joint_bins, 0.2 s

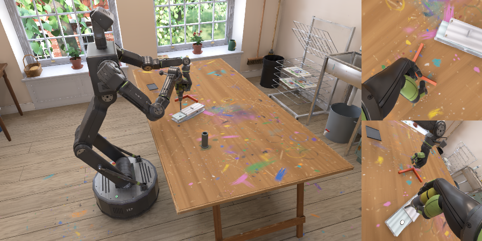R joints 42 22 -41 107 47 -83 3, 472 -33 183, 0 2 -100, 64 77 1, 26, tips 16 28 123, 24 68 125, 6 69 125, -10 43 56, -22 42 51. L joints 56 14 -29 41 47 -95 2, 547 197 83, -67 -14 -73, -74 23 63, 3, tips 18 -34 106, 18 -60 108, 7 -44 74, -10 -40 66, -21 -39 60. Torso joints 458. Base. Camera 92 -1551 980, 20 81 -55, 96 -26 -3

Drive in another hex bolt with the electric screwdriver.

128 128 128 128 128 128 128 29 128 128 128 128 128 128 128 128 128 128 128 128 128 128 128 128 128 128 128 128 128 128 8 128 128 128 128 128 128 128 128 128 128 128 128 128 128 128 128 128 128 128
